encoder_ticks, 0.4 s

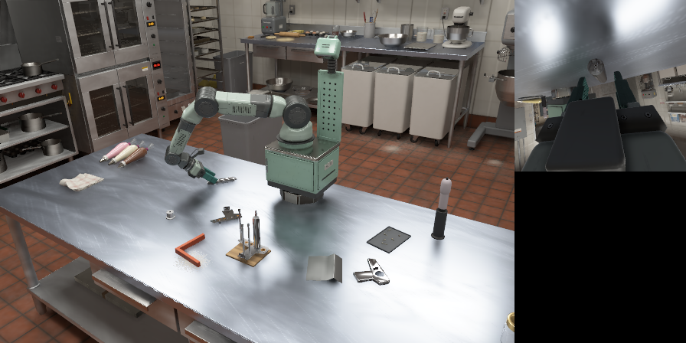R joints 51 75 -15 77 -3 75 -21, 136 -404 35, -60 48 -65, -63 -78 0, 50. Camera 1507 891 947, -72 -54 -43, -59 81 -4
2631,2903,1872,2927,2019,2904,1806,50

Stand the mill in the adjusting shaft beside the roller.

2633,2924,1875,2915,2021,2895,1809,50
